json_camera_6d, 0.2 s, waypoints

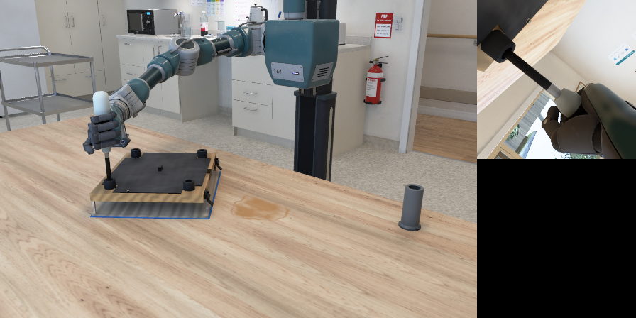R -354 -36 1001, -68 33 -66, 73 35 -59, 0, tips 35 64 102, 20 38 67, 5 37 67, -9 33 63, -22 32 59. Base. Camera 472, -1 -95 -32
{"arm": {"position": [-0.354, -0.036, 1.001], "rotation": [-0.034, 0.879, 0.476, 0.733, 0.345, -0.586], "gripper": 0.000, "thumb": [0.035, 0.064, 0.102], "index": [0.020, 0.038, 0.067], "middle": [0.005, 0.037, 0.067], "ring": [-0.009, 0.033, 0.063], "little": [-0.022, 0.032, 0.059]}, "base": [0.000, 0.000, 0.000]}

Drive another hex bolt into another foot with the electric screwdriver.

{"arm": {"position": [-0.354, -0.036, 1.000], "rotation": [-0.032, 0.877, 0.479, 0.734, 0.346, -0.585], "gripper": 0.000, "thumb": [0.034, 0.065, 0.102], "index": [0.021, 0.046, 0.057], "middle": [0.005, 0.045, 0.060], "ring": [-0.011, 0.042, 0.055], "little": [-0.022, 0.040, 0.050]}, "base": [0.000, 0.000, 0.000]}
